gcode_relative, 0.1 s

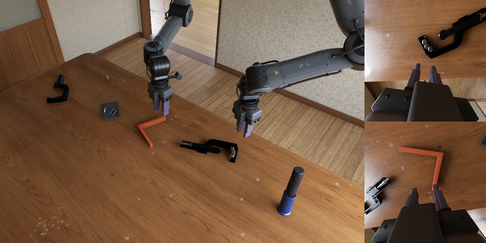R 370 -117 857, 2 0 -100, -6 -100 0, 40. L 273 216 867, 0 0 -100, -24 -97 0, 27. Base. Camera 1069 579 1664, -57 -48 -66, -64 77 0

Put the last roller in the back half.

T1 G91 G1 X-3.5 Y-20.0 Z-0.9 A0.0 B0.0 C0.0 S39.8
